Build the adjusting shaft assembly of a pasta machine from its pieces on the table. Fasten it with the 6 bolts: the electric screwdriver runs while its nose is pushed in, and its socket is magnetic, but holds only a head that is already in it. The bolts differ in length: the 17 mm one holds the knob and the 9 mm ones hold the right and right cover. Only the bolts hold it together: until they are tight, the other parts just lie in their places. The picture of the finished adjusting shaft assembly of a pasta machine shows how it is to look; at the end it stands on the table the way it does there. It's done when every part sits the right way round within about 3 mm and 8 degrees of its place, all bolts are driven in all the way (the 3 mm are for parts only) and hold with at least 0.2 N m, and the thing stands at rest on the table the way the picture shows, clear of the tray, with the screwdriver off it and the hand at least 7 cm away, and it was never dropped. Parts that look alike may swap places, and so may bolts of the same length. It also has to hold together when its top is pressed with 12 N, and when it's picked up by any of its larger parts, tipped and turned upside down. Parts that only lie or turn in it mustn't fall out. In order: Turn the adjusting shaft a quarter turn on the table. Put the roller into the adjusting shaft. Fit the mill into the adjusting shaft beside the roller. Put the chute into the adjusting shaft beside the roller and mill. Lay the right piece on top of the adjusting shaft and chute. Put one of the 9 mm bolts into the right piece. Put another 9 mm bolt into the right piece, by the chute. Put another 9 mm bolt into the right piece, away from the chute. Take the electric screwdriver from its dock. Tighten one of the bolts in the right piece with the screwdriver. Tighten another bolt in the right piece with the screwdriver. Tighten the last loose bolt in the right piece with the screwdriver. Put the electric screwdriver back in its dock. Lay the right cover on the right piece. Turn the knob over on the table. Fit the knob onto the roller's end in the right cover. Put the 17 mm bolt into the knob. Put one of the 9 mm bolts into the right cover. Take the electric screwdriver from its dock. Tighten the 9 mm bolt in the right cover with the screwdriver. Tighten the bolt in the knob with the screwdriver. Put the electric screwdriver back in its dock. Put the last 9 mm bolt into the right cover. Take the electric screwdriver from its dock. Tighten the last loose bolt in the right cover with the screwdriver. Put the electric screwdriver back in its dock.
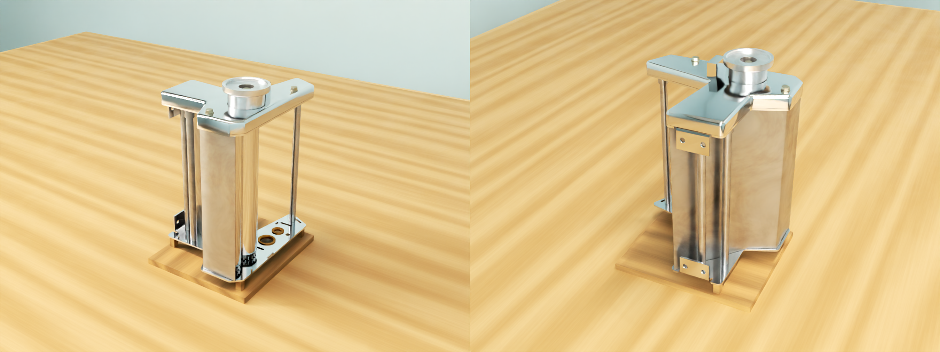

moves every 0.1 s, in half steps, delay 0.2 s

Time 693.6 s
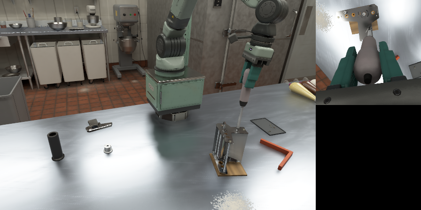C526 R578562419487599500497500600034e539468476

hold
hold
R500508500
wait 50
R501506502
R501504502
R498500501
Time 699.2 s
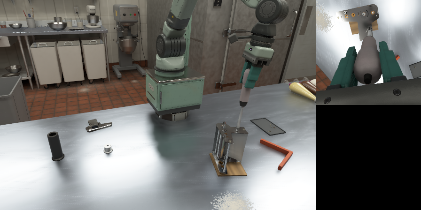C526 R578563419487599500497500600034e539468476

R498492501
R500484503
R500472503
R500458500
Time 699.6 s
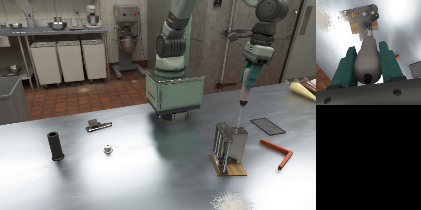C526 R578561419487599500497500600034e539468477

R492456496500502500500
R481452493500504500500
R458460488503506500500
R437472485504508502500
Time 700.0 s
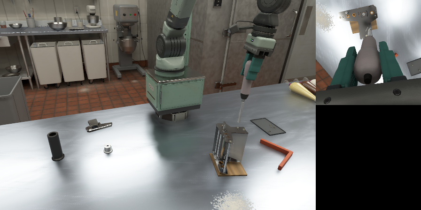C526 R577554419487599500498499600034e537466479

R422486482504510502500
R409496480505512503500
R404502479505514503500
R401502482504512502500
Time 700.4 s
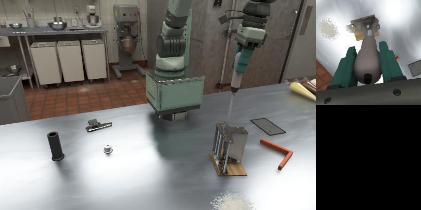C526 R565548416487599504504497600034e532464481

R402502483504512502500
R403504485506514500500
R406506485506514500500
R402506486504512502500
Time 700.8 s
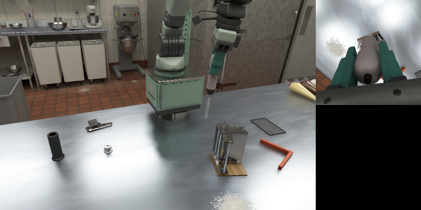C526 R544549412486599509513493599034e527464480

R403506488503512503500
R404506492501512502500
R405506494503512500500
R400506493503512500500
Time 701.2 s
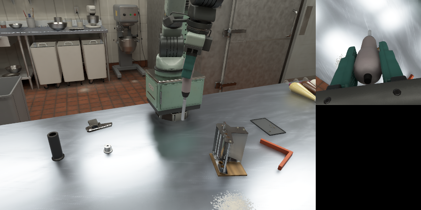C526 R523551409486598513523490597034e521465478

R403506493501512502500
R397504496500512500500
R399506499500512500500
R399506502500512500500
